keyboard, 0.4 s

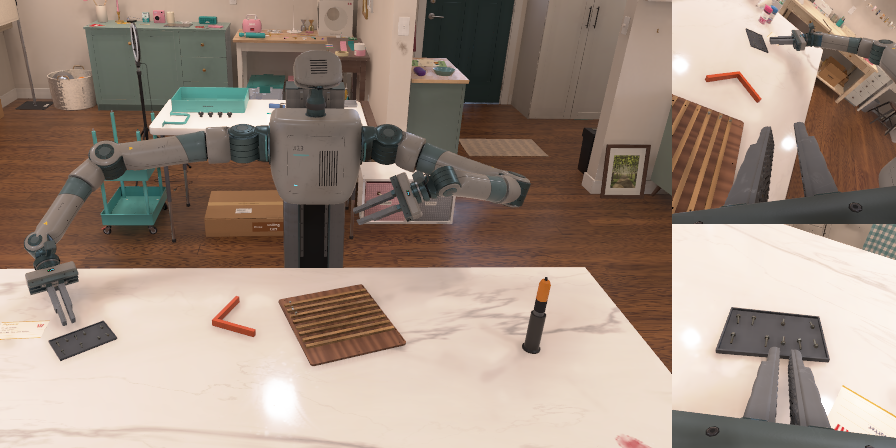R -705 985 1335, 51 47 -72, -81 0 -58, 11. L 87 747 1532, -91 42 -3, -33 -65 69, 24. Base. Camera 1775, 1 45 89, 100 -3 0

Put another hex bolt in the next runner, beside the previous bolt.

R> d23 f3 s30
